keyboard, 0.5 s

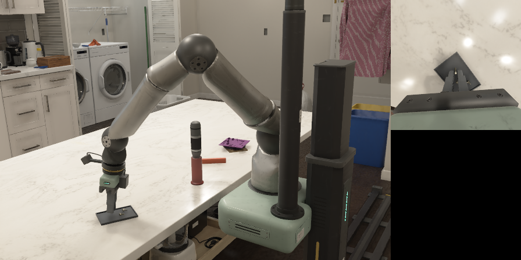R -275 573 1157, -14 99 2, 12 0 99, 9. Base. Camera 604, -1 28 96, 100 3 0

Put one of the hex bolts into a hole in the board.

> d13 r36 w39 k1 e8 l4 x1
